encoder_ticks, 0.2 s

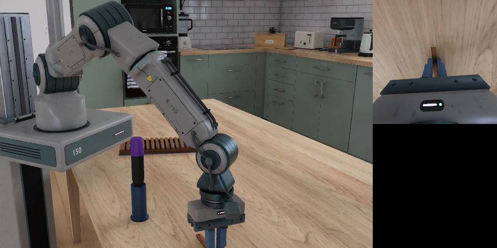R joints 31 64 22 79 -30 42 -134, 636 -178 24, 0 0 -100, -69 -73 0, 11. Torso joints 560. Base. Camera 910 -866 513, -43 86 -27, 90 45 0
2396,2779,2296,2949,1706,2529,522,11,560,0,0,2048

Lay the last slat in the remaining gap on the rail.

2395,2745,2301,2982,1710,2532,532,9,560,0,0,2048
